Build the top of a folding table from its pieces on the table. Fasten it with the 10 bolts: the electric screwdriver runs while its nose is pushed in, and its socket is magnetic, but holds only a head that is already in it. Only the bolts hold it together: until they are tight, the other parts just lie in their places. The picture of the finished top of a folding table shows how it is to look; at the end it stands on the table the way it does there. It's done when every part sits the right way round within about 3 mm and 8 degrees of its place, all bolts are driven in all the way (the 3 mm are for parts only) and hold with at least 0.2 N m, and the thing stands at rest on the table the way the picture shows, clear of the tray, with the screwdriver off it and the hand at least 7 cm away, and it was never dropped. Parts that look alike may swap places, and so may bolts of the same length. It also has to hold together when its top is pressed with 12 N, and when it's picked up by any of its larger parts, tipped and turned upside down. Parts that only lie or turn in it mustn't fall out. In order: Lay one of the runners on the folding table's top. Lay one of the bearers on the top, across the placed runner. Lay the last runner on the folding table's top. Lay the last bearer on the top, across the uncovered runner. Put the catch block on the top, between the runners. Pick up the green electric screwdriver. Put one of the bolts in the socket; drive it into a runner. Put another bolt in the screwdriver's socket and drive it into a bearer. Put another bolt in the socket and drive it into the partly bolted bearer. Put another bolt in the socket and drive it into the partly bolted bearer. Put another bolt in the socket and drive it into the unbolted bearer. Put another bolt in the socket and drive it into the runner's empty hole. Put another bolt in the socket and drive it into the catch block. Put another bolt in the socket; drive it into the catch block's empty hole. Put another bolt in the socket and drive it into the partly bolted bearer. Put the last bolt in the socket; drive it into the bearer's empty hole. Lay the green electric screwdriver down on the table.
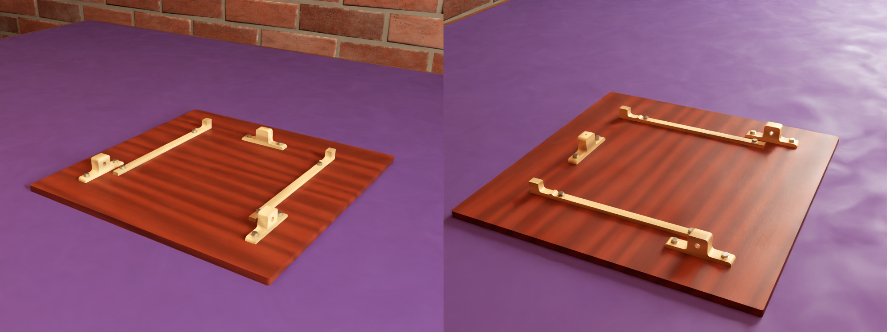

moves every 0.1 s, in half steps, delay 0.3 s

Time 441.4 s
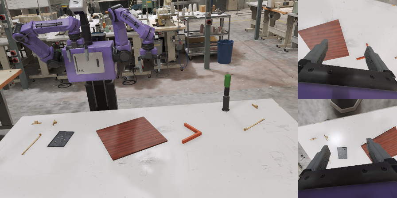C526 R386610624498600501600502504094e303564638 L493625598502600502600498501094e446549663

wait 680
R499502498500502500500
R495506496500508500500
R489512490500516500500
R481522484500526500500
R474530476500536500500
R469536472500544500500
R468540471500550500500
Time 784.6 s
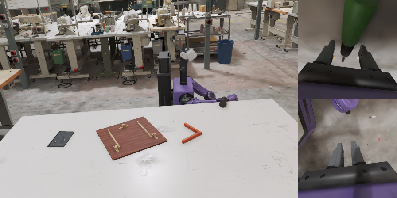C526 R662806740498600501599502515022e620724672 L664890793506590544402498519062e628780818

hold
L500500500500500500460
L500500500500500500460
L500500500500500500460
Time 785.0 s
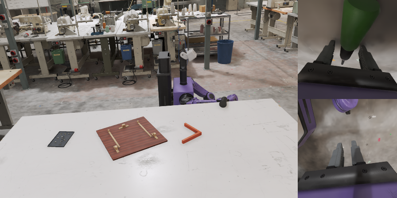C526 R662806740498600501599502515022e620724672 L664891794507590543402498519062e627781818

L497500499500500500469
hold
L500494500
L500484500
L500466500
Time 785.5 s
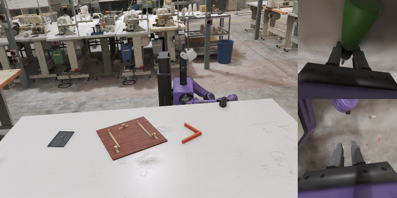C526 R662806740498600501599502515022e620724672 L664891794507590543402498519031e627781818

L502446499
L502426499
L500410500
L501400502
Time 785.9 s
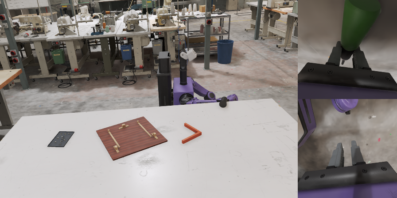C526 R662806740498600501599502515022e620724672 L664888793507590543402498519031e630778821

L501398502
L501410502
L500428500
L500450500e512472519
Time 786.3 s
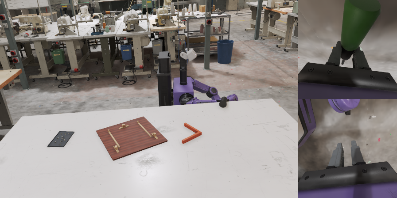C526 R662806740498600501599502515022e620724672 L664874794507590543402498520031e637767827

hold
hold
hold
hold
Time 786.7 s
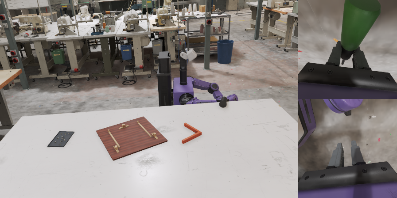C526 R662806740498600501599502515022e620724672 L664864794507590543402498519031e639761831

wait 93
L504490507
L509478518
L516460537
L525440555497498499500
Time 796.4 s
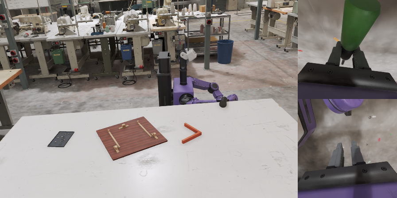C526 R662806740498600501599502515022e620724672 L664864794507590543402498519031e639761831

L535422568494496499500
L543406572489494497500
L547400565480488494500
L550396554470484490500
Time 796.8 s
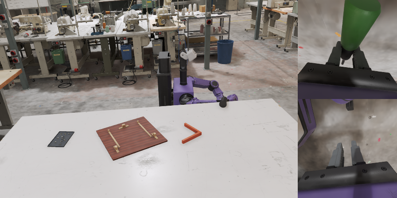C526 R662806740498600501599502515022e620724672 L668857801507590542402499519031e640754839

L550402539462480488500
L546410525459478488500
L544418518457478487500
L541422512457478487500
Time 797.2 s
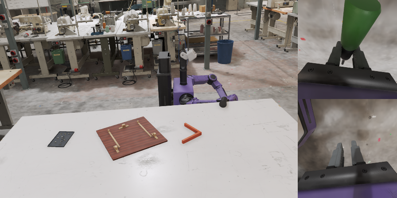C526 R662806740498600501599502515022e620724672 L675841810508595530401505512031e638744856

L540422511456476485500
L541420510456476485500
L540420508456476485500
L539420506456478485500
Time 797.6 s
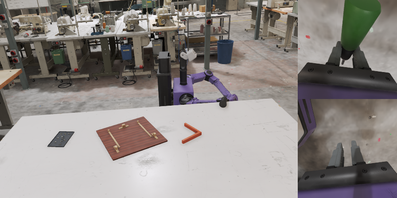C526 R662806740498600501599502515022e620724672 L682829812513599508401513498031e631740870

L536420506454478486500
L538418507454478486500e450508552
L540418508454476486500
L540416508456476485500
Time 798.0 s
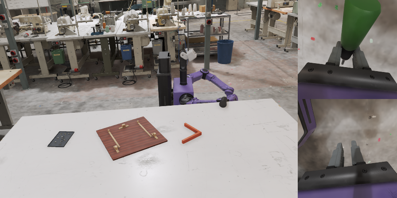C526 R662806740498600501599502515022e620724672 L688817813520597487403518481031e623739881

L540416508456476485500
L540416511456478485500
L542418511456478485500
L543416513456478485500
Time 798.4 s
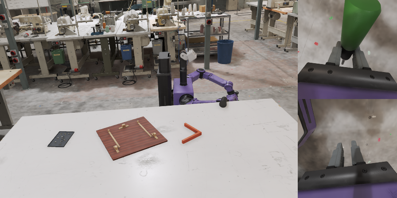C526 R662805740498600501599502515022e620725672 L694804814530589467408518465031e616741887

L542416514456476485500
L542416514456476485500
L542416514456478485500
L543414513456478485500
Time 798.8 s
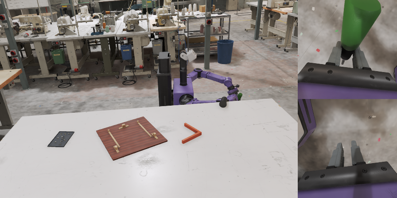C526 R662806740498600501599502515022e620725672 L701792816541577451415514450031e610741892

L539420513459480488500
L534426509462480488500
L527440509470484490500
L521454508477488493500
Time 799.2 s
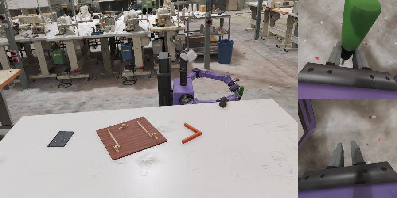C526 R662806740498600501599502515022e620725672 L708779818553561441422507438031e606741894

L513470506485492495500
L507482503
hold
L500496500499500498500
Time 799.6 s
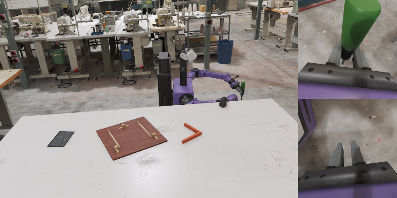C526 R662806740498600501599502515022e620725672 L711771819560550437427501431031e605742895

hold
hold
hold
hold
hold
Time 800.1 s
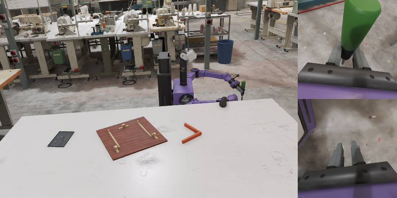C526 R662806740498600501599502515022e620725672 L712770819561548437428500431031e604742895

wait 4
R499496498 L500494500
R499488498 L500486500
R500478500e500478500 L500476500e500478500
R500466500 L500464500e500464500
R500454500e501452502 L498452501e500450500
R500444500e500442500 L497442499e500442500
R500434500e500432500 L497430499e500432500
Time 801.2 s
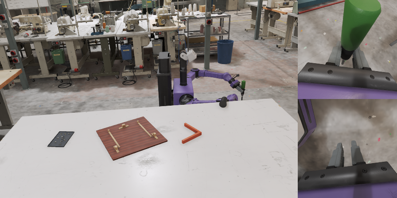C526 R661804740498600501599502515022e620722672 L712768819561548437428500431031e605739895

R498422501e500422500 L499420498e500422500
R500414500e502414499 L500412500e500414500
R500406500e502408499 L500406500e500408500
R500402500e503402498 L500400500e500402500
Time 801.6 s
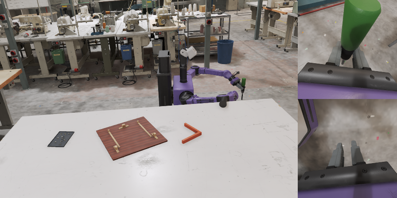C526 R662795740498600501599502515022e620713672 L712759819561548437428500431031e604730895

R500398500e505396497 L498394501e500398500
R497396499e508394497 L498392501e500394500
R499394498e511390495 L498392501e501394502
R500396500e515390493 L500394500e501394502
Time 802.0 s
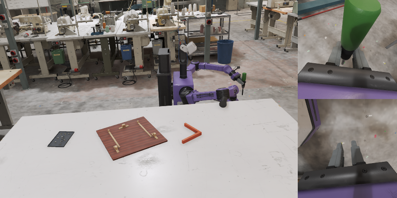C526 R662780740498600501599502515022e619698672 L712745819561548437428500431031e604715895

R500398500e518392491 L500396500e502398503
R500402500e521396489 L500400500e502402503
R499408498e523400488 L498406501e503408505
R499416498e528404488 L498414501e504414507
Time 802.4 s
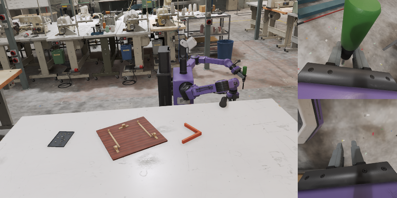C526 R662764740498600501599502515022e617683673 L712729819561548437428500431031e604699894

R500424500e529412487 L498422501e505424508
R500434500e533420484 L500432500e505432508
R500446500e533432484 L500444500e506444510
R498458501e533442484 L500456500e506456510
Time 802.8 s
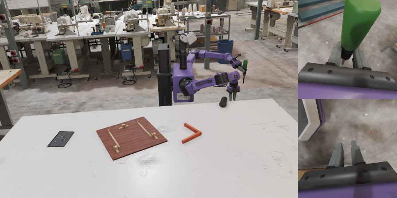C526 R661750739498600501599502515022e616670674 L712715819561548437428501431031e604685894

R500472500e533456484 L498468501e504470510
R500484500e529470487
R499492498e527482486 Le503492508
Re521488489
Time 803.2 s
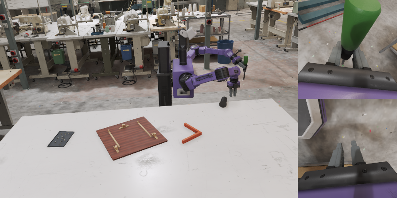C526 R662742740498600501599502515022e617662673 L712707819561548437428500431031e604678894

Le502506503
Re512496493
Le500510500
Re505496497
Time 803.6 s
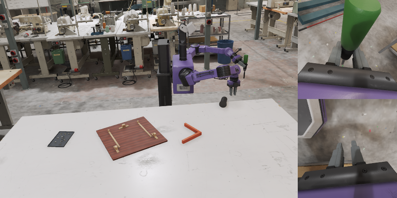C526 R662741740498600501599502515022e619660672 L712705819561549437428500431031e604676895

Le500510500
L500494500
R498494501 L499492498
R500484500 L500482500e500490500
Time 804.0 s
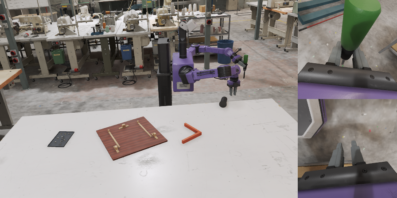C526 R661741739498600501599502515022e619660672 L712705820561548437428500431031e604676895

R500472500 L499470498e500474500
R500460500e500460500 L497458499e500460500
R500450500e500450500 L497448499e500448500
R498438501e500438500 L500436500e500438500
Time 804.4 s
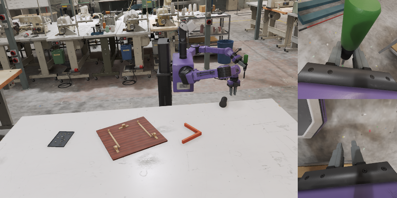C526 R662739740498600501599502515022e619660672 L712703819561548437428501431031e604675895

R497428499e500426500 L500426500e500428500
R497418499e500418500 L500416500e500418500
R499410498e502410499 L497408499e500410500
R500404500e503404498 L497400499e500404500
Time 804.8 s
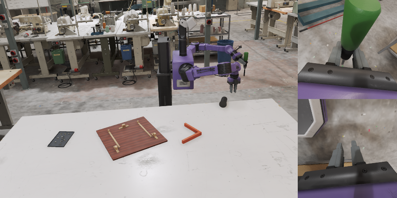C526 R662730740498600501599502515022e619651672 L712695819561548437428500431031e604667895

R500398500e506398499 L498396501e501398502
R500396500e508394497 L498394501e501396502
R500394500e511390495 L500392500e501394502
R499396498e513390494 L500392500e502394503
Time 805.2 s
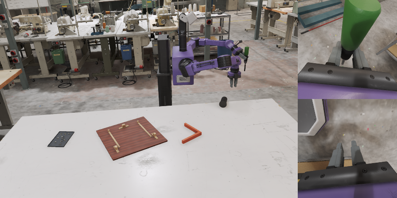C526 R662718740498600501599502515022e618637672 L712682819561548437428500431031e604652894

R499398498e516390492 L500394500e503396505
R499402498e521394489 L498400501e504400507
R498408501e526398489 L498406501e504406510
R498416501e529404487 L498414501e505414511
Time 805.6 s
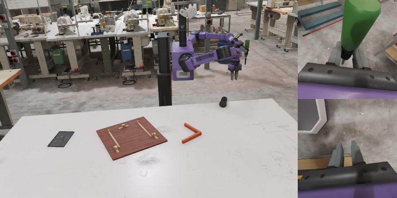C526 R662702740498600501599502515022e616622673 L712666819561548437428500431031e604636894

R498424501e531410485 L500422500e507422512
R499434498e533418484 L499432498e508432514
R499446498e534430483 L499444498e508442514
R499458498e534442483 L498458501e507456515
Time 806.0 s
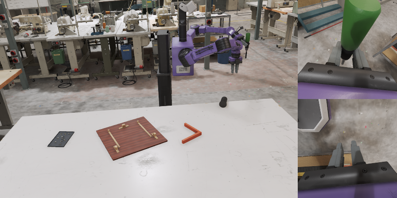C526 R661688740498600501599502514022e615609674 L712652820561548437428501431031e604623893

R500472500e533456484 L498470501e507468515
Re531470485 Le506482513
Re527482486
Re521488489 Le503498508
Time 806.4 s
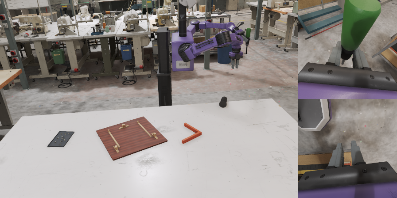C526 R661679740498600501599502515022e616601673 L712644819561548437428501431031e604615893

hold
hold
hold
hold
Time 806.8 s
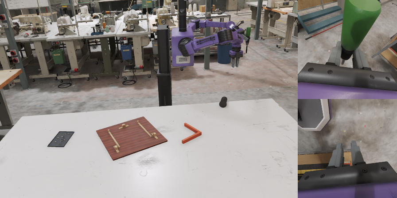C526 R662678740498600501599502515022e619599672 L712642819560548437428500431031e605614894

hold
hold
hold
hold
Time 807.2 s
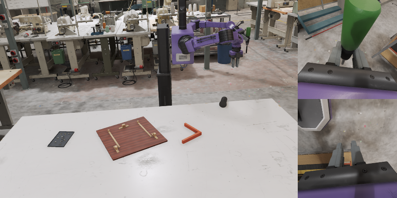C526 R662678740498600501599502515022e619599672 L712643820561548437428500431031e604614895

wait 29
B500500502
R499500506500498500500 L495498508 B500500510
R502498518500496500500 L491498527500496500500 B500500523
R506498536500490500500 L482498554499490498500 B500500537
R509498553500488500500 L472498576499486498500 B500500550
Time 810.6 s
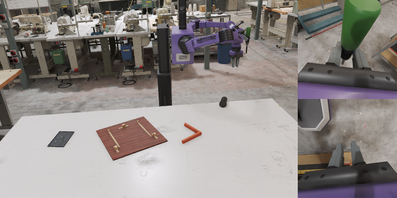C526 R662678741498600501599502516022e620599673 L711643821561548437428501430031e603614895

R507498561500486500500 L463496584497486499500 B500500560
R503498562500486500500 L460496579500486500500 B500500568
R498500553500486500500 L458496566500488500500 B500500573
R496500543 L463496551500490500500 B500500577
